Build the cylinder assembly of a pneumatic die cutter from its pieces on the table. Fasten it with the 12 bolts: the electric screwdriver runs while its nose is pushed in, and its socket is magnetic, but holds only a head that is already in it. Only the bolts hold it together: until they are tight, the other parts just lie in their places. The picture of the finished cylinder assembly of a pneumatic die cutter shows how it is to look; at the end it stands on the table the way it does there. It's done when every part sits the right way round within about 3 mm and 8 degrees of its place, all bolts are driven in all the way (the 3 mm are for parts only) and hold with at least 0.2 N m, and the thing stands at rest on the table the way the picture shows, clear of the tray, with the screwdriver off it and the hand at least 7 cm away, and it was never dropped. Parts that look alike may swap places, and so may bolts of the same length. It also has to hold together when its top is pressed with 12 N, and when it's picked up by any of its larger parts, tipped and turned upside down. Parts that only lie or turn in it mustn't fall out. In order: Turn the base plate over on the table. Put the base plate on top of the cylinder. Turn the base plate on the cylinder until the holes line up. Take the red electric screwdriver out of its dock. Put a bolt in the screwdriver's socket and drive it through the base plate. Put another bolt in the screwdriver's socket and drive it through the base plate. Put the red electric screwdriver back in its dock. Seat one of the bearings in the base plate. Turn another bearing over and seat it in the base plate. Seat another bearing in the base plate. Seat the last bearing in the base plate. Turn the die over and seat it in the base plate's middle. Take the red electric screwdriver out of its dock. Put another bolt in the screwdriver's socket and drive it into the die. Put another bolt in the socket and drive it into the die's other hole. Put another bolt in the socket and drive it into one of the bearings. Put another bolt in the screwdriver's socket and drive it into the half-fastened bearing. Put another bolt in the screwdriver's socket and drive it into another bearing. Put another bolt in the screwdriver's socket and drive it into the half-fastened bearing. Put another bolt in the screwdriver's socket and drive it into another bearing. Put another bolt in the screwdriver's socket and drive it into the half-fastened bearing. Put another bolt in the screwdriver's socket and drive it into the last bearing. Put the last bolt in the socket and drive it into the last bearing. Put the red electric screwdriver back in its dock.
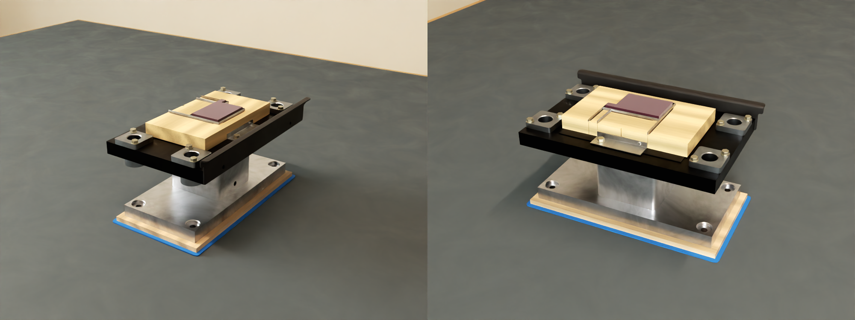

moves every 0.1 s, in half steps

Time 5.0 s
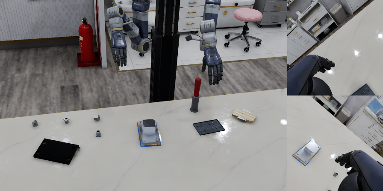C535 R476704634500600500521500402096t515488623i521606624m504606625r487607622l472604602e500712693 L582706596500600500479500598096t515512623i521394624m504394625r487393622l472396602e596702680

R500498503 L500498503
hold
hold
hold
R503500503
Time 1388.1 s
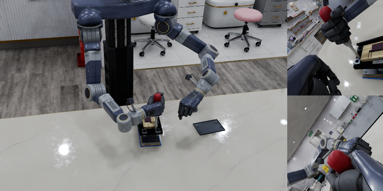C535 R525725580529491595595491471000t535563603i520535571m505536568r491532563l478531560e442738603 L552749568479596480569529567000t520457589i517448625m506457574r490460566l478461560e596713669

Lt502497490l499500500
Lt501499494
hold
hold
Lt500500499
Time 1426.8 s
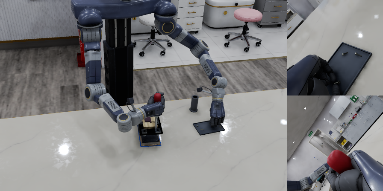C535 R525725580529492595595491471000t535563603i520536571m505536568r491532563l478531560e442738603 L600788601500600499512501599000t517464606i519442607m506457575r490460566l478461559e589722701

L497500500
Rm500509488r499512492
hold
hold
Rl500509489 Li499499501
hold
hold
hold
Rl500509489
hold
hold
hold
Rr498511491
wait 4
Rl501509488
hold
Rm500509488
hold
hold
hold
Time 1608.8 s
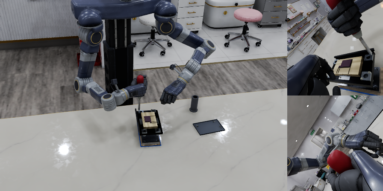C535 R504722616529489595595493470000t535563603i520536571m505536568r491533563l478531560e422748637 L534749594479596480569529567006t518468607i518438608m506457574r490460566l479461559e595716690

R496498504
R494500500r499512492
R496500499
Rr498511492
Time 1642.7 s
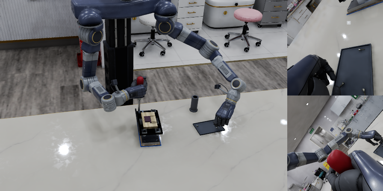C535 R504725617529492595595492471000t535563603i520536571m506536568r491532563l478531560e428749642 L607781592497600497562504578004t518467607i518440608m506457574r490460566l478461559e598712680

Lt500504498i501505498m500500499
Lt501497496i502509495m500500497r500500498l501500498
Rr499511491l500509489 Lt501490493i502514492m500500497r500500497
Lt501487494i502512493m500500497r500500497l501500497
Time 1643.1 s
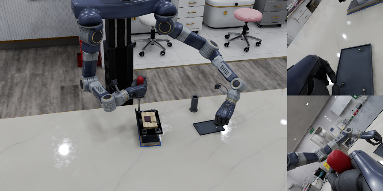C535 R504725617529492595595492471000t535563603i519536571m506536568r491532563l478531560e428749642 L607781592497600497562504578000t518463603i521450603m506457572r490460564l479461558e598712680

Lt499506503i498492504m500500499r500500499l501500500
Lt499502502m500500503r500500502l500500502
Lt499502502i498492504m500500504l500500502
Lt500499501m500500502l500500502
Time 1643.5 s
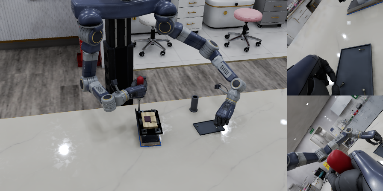C535 R504725617529492595595492471000t535563603i519536571m506536568r491532563l478531560e428749642 L607781592497600497562504578000t517464605i519442607m506457573r490460565l479461559e598712680

Lm500500501r500500501
Ri503510484 Lt500500501
hold
hold
hold
Rr498512492
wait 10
Rm499508487
hold
Rl499509489
hold
Ri502510484
Rm500509488
L499500499
Rl500509489 L499504499
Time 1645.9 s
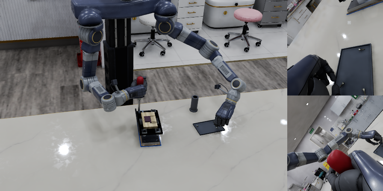C535 R504725617529492595595492471000t535563603i520536571m505536568r491532563l478531560e428749642 L607781592497600497562504578000t517464606i519442608m506457574r490460566l479461560e598712680

L497508500
L497510500
L499510499500498500500
L499510499
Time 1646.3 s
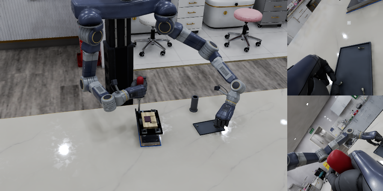C535 R504725617529492595595492471000t535563603i520536571m505536568r491532563l478531560e428749642 L607783592497600497561504579000t517464606i519442608m506457574r490460566l479461560e598713680

L499510499
Rr499511491 L499510499500500497500
Rl501509489 L499510499
L497510500500498500500
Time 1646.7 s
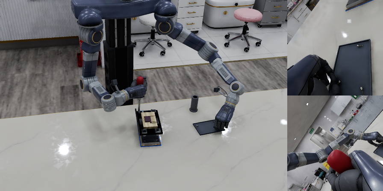C535 R504725617529492595595492471000t535563603i520536571m505536568r491532563l478531560e428749642 L607786592498600497561504579000t517464606i519442608m506457574r490460566l479461560e597714679

L497508500500498500500
L499506501
L500504500
Rm500509489 L499504499
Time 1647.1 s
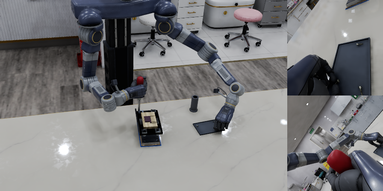C535 R504725617529492595595492471000t535563603i520536571m505536568r491532563l478531560e428749642 L607787592498600497560504580000t517464606i519442608m506457574r490460566l479461560e596715679

hold
L499502499
L499504499
L497506500
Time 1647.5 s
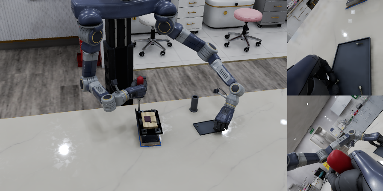C535 R504725617529492595595492471000t535563603i520536571m506536568r491532563l478531560e428749642 L607788591498600497561504580000t517464606i519442608m506457574r490460566l479461560e596715678

Rr499512492 L499500499
L499498501
L499500501
Rl500509489
hold
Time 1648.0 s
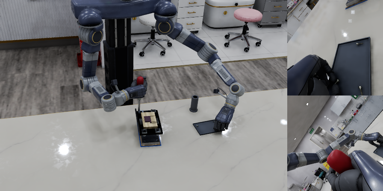C535 R504725617529492595595492471000t535563603i520536571m506536568r491532563l478531560e428749642 L607787592498600497561504579000t517464606i519442608m506457574r490460566l479461560e596715678

Rr498511492
Lt500501500
R499512499
hold
R499510499l500509490 Lt501501501
Rm499509488
R499510496
Lt500500501
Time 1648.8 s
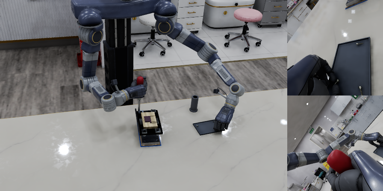C535 R504725617529492595595492471000t535563603i520536571m505536568r491532563l478531560e428749642 L607787592498600497561504580000t518465606i519442608m506457574r490460566l479461560e596715678

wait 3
L499500499
hold
Rl499509489
hold
hold
Rr499511491
Lt500500499
Rl500509489
hold
Rm500509489
L497500500
L496504501
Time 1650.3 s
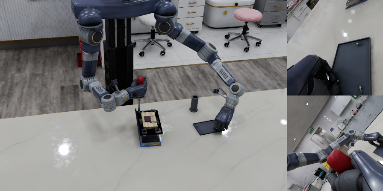C535 R504725617529492595595492471000t535563603i520536571m505536568r491532563l478531560e428749642 L607787591498600497561504580000t518464606i519442608m506457574r490460566l479461560e596715678

L496506504t500497500i500504500
Lt500496501
Rm500509488 Li500504501
Lt500497500i500504500
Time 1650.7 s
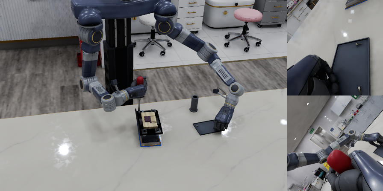C535 R504725617529492595595492471000t535563603i520536571m506536568r491532563l478531560e428749641 L607788592498600497560504580000t517461606i519446608m506457574r490460566l479461560e596715678

Rr498511492 Lt500497500
Rl500509488 L499506501t500499500i500501500
Lt500499499i500502499
Lt501497498i501504498m500500497r500500498l500500498
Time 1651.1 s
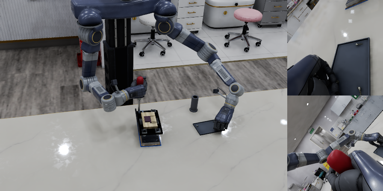C535 R504725617529492595595492471000t535563603i520536571m506536568r491532563l478531560e428749641 L606788592498600497560504580000t517460606i519446607m506457574r490460566l479461559e596715678

Lt501496497i501505497r500500497
L499504501i501505498m500500497l501500497
L500502503m500500497r500500497
L500498503m500500497r500500497l501500498
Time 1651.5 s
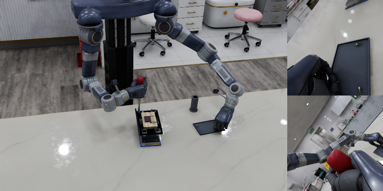C535 R504725617529492595595492471000t535563603i520536571m506536568r491532563l478531560e428749641 L607788592498600497560504580000t518460605i519447607m506457570r490460562l479461556e596715678

L499496501m500500497r500500497l500500498
L497490500t500497499i500503498m500500497r500500497l500500498
Rl501509489 L499486499m500500497l500500498
L500486500r499499498l500499498
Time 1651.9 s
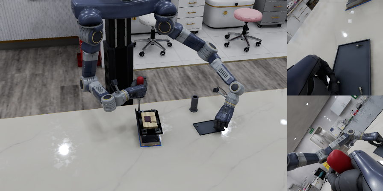C535 R504725617529492595595492471000t535563603i520536571m506536568r491532563l478531560e428749642 L607786592498600497561504579000t518460605i519447607m506457566r491460559l479461554e596715679

L500488500t501496498i501504498m500499498
L499492501t500496498m500499498r500499498l500499498
L497496500m500499498
Lr500499499l500499499
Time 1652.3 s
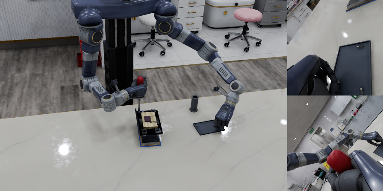C535 R504725617529492595595492471000t535563603i520536571m506536568r491532563l479531560e428749642 L607784592498600497561504580000t518460605i519447607m506455564r490459557l479459552e597714680

Lr499499499l500499499
Rl500509489
Ri503510484m499509488 L499498499r500498499
R499508499 L497490500
R499506499 L493480499503498503500
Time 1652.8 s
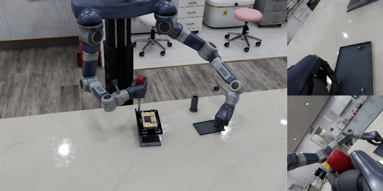C535 R504725617529492595595492471000t535562603i520536571m505536568r491532563l478531560e428749642 L606783592498600497560504580000t518460605i519447607m506455563r490457556l478458551e597714680

R499502499 L487472496506490508500
R499496499 L476466490508482517500
R500486500r499511491 L462468484513470527500e506488497
R501478499 L449472480517462534500
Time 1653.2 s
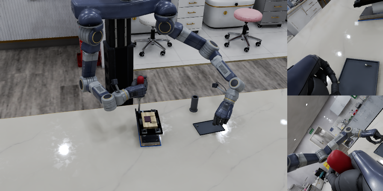C535 R505723616529490595595493470000t535562603i520536571m505536568r491532563l478531560e428749641 L600777589482598504545505589000t518460605i519447607m506455563r490457556l478458551e598712680

R504472490506502497500m500509488 L443478480521458538500
R511472477507504499500 L442484481523456540500
R524478456514508500500i502510484 L442488481521454541500
R536484436518512501500l500509489 L439488481521454541500t501496498e494510503
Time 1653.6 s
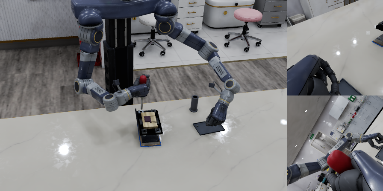C535 R509718609533482593594496466000t535562603i520536571m505536568r491532563l478531560e423748632 L586773585451587508512498599000t518460605i519447607m506455563r490457556l478458551e597713680

R541488425520514503500r499512492 L442488481521454541500
R541490422523514503500 L443488483521454541500
R543494421524516504500 L441488486523454542500
R545496418524518504500e509482443 L436488487523454542500e494510514
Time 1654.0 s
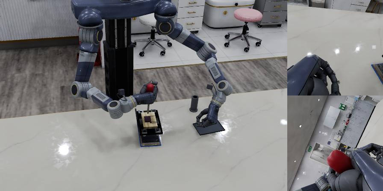C535 R519716591542468585590504457000t535562603i520536571m505536568r491532563l478531560e422744618 L573770581425566500482480596000t518460606i519447607m506455563r490457556l478458551e595716682

R550492414524518504500m501509488 L438488489521454541500
R551488412524518504500 L439488487521454541500
R551490418524516504500 L436490487523454542500
R551494424524516504500i501510484e530478456 L435490486523454542500e499502507
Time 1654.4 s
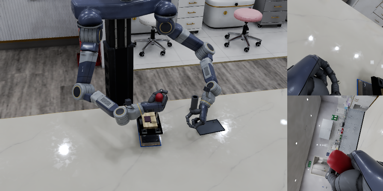C535 R531714571552455572584515449000t535562603i520536571m506536568r491532563l478531560e427739606 L558767577411542480461455580000t518460606i519448607m506455563r490457556l478458551e594718686

R550496422524516504500 L439490487520458537500
R547494419524518504500 L449490489517466531500
R544494419524518504500m500509488 L462494493511476523500
R543494421524516504500 L475496497508484514500
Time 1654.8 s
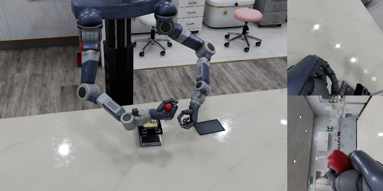C535 R542713553561444557578527443000t535563603i519536571m506536568r491532563l478531560e435735598 L549765574411527464455438565000t518460606i519448607m506455563r490457556l478458551e595717686

R544492422524516504500 L486498500504492507500
R547490425524516504500e557478480
R544492434523514506500i503510484
R538492445518512504500
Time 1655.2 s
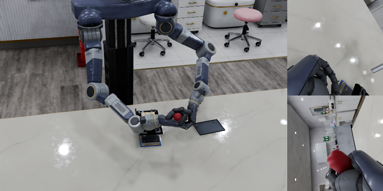C535 R552711537567438540571539441000t535563603i519536571m506536568r491532563l478531560e446729592 L548764574411525462455436563000t518460606i519448607m506455563r490457556l478458551e595717686

R524492459513510504500e538480490 Li501505497
R514494475508506503500
R506496489
R501496499501502501500
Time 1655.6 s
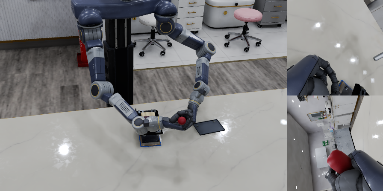C535 R556711531569436534569543441000t535563603i520536571m506536568r491532563l478531560e452726591 L548764574411525462455437563000t518460606i520448607m506455563r490457556l478458551e595717686

hold
R496496501501500501500m499509488
hold
R497496503
hold
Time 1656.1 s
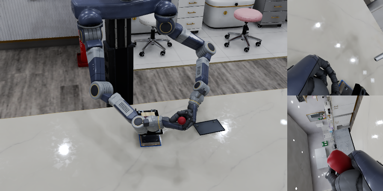C535 R556710531569436534568543441000t535563603i520536571m505536568r491532563l478531560e452726591 L548764574411525462455437563000t518460606i520448607m506455563r490457556l478458551e595717686

Lt501494497i501506496
Rm500509488 Lt502489494i502511492m500500501r500500501l500500501
Lt502485491i502514489
Li502514490m500499500
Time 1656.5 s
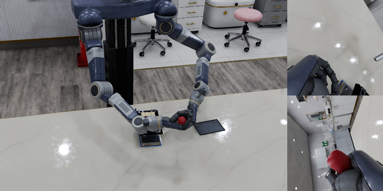C535 R556710531570436534568543441000t535563603i520536571m505536568r491532563l478531560e452726591 L548764574411525462455437563000t518460605i519448607m506455564r490457557l478458552e595717686

Li503515489m500500499r499500499
Rr499511491 Ll501500499
hold
Rm501509488
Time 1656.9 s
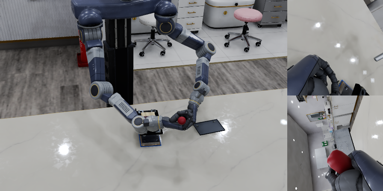C535 R556710531570436534568543441000t535563603i520536571m505536568r491532563l478531560e452726591 L548765574411525462455437563000t518459606i519448607m507455563r490457556l478458551e595717686

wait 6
Ri502510484m500509488
hold
Rr499512492
hold
hold
hold
hold
hold
Rm499509488
hold
hold
Ri501510484r498511492
hold
hold
Rm500509488
hold
Ri503509484
hold
Rm501509488
R497500508 L497498500
R497506514500498500500r499511491 L497496497501502501500
R499514524499496499500 L497492494503504503500
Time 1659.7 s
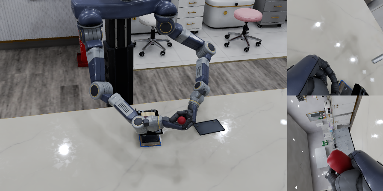C535 R555712533569436534569543442000t535563603i520536571m506536568r491532563l478531560e452727592 L548764573410525463456436563000t518459606i519448607m507455563r490457556l478458551e595717685

R500520534497494497500 L497490489506504503500
R498524541499494496500 L497488489506506503500
R494524542499494496500 L497488492503506503500
R494522537 L497490494503504503500
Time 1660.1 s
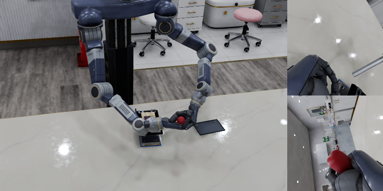C535 R555717542566435538573540444000t535563603i520536571m506536568r491532563l478531560e451731596 L547762571408524468461433563000t518459606i519448607m507455563r490457556l478458551e596716681

R496516527499498499500m500509488r499512492 L497494497
R497510517499498499500
R499504510
hold
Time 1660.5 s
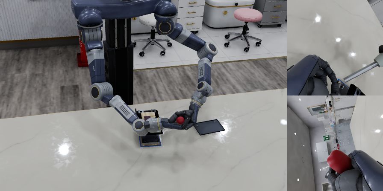C535 R555720545565434539573539445000t535563603i520536571m506536568r491532563l478531560e451733598 L547762571408524468461432562000t518459606i519448607m507455563r490457556l478458551e596715680

L497498500500502500500
hold
hold
Rm499509488 L497498503
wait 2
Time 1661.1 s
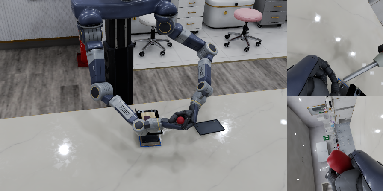C535 R555720545565434539573539445000t535563603i520536571m506536568r491532563l478531560e451733598 L547762571408523469462432562000t518459606i519448607m507455563r490457556l478458551e596716680

hold
hold
hold
Rm500509488
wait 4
Rm501509488
hold
hold
hold
Lt503485492
hold
hold
Li503515488
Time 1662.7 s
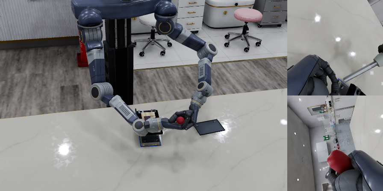C535 R555720545565434539573539445000t535563603i520536571m506536568r491532563l478531560e451733598 L547762571408523469462432562000t518459606i519448608m507455563r490457556l478458551e596716680

Rm500509488 Lt503486491
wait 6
Rm499509488
hold
hold
Rr499511491
hold
L496496499
L494494497
Rm500509488 L494490494
